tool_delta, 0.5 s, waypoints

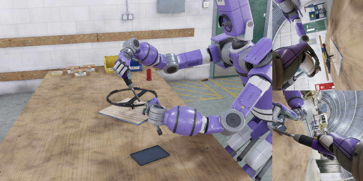R -116 341 1193, -62 70 -36, 26 -24 -93, 0, tips 65 96 78, 21 41 88, 5 35 79, -11 30 67. L 17 504 1193, -64 35 68, -65 22 -73, 0, tips 18 -40 106, 19 -52 108, 7 -45 63, -10 -43 56. Base. Camera 646, -1 32 95, 100 4 0

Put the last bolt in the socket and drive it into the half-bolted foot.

R520502507500500500500t499500501i500499492m500503491r500503493 L500499500499500500500t501490494i503512490m500501500r500500500 B500500500
